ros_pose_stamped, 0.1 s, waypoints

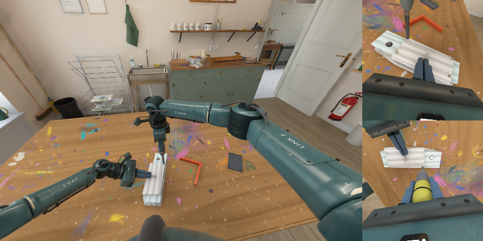R 535 2 958, 1 0 -100, 100 3 1, 34. L 477 80 818, 4 -83 -56, -100 -5 -1, 3. Base. Camera 113 -16 1403, 79 -14 -60, -18 -98 0
right_pose: {position: {x: 0.5345, y: 0.0020, z: 0.9575}, orientation: {x: 0.696, y: 0.718, z: 0.002, w: 0.004}}
right_gripper: {position: 0.0339}
left_pose: {position: {x: 0.4769, y: 0.0797, z: 0.8176}, orientation: {x: 0.638, y: -0.610, z: 0.342, w: 0.322}}
left_gripper: {position: 0.0026}
base: {forward: 0.0000, left: 0.0000, turn_left: 0.000}

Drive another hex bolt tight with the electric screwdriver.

right_pose: {position: {x: 0.5353, y: 0.0021, z: 0.9534}, orientation: {x: 0.699, y: 0.716, z: 0.004, w: 0.003}}
right_gripper: {position: 0.0000}
left_pose: {position: {x: 0.4753, y: 0.0813, z: 0.8099}, orientation: {x: 0.643, y: -0.610, z: 0.332, w: 0.322}}
left_gripper: {position: 0.0063}
base: {forward: 0.0000, left: -0.0006, turn_left: 0.000}
